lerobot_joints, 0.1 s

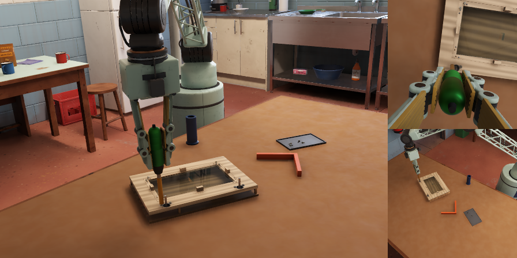R joints 114 53 56 0 71 -28, -372 -915 172, 0 2 -100, 100 7 1, 31. Torso joints 5. Base. Camera -535 -1809 574, 26 90 -35, 95 -30 -5
{"j1.pos": 113.7, "j2.pos": 53.4, "j3.pos": 56.2, "j4.pos": -0.4, "j5.pos": 71.4, "j6.pos": -27.8, "grip.pos": 18, "t1.pos": 5.3, "forward.pos": 0.0, "left.pos": 0.0, "turn_left.pos": 0.0}

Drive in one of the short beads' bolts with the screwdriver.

{"j1.pos": 113.8, "j2.pos": 53.4, "j3.pos": 56.0, "j4.pos": -0.4, "j5.pos": 71.6, "j6.pos": -27.9, "grip.pos": 11, "t1.pos": 5.4, "forward.pos": 0.0, "left.pos": 0.0, "turn_left.pos": 0.0}
